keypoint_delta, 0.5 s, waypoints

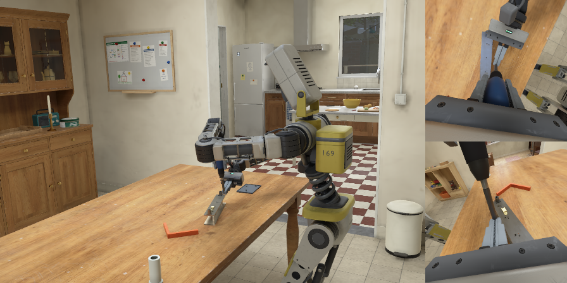R 36 612 1870, -39 41 -82, -90 0 43, 1. L 19 479 1833, 10 97 21, 94 -2 -35, 36. Base. Camera 1481, -1 19 98, 100 4 0

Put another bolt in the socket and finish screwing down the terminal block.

R500501501513499493486499505 L500499500491501504509500497 B500500500
